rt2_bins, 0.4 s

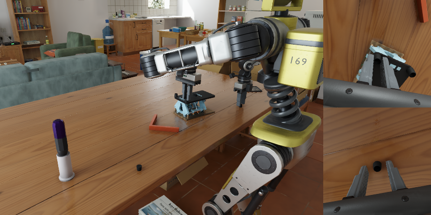R 289 -321 24, 0 0 -100, 0 -100 0, 36. L 395 17 115, 3 0 -100, 100 0 3, 15. Base. Camera -296 889 520, 65 -66 -38, -71 -70 1

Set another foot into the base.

0 128 128 126 128 128 128 229 128 128 127 128 128 128 185 128 128 128
